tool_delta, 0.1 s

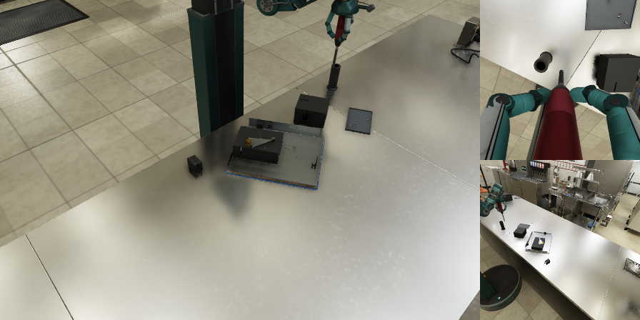R 383 664 1383, -1 100 1, -76 0 -65, 28, tips 0 -23 152, 20 12 151, -19 11 152. Base. Camera 932, 0 69 72, 100 0 0

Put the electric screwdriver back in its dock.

R485468496501501484485t502527485i465485477m530494484 B500500500
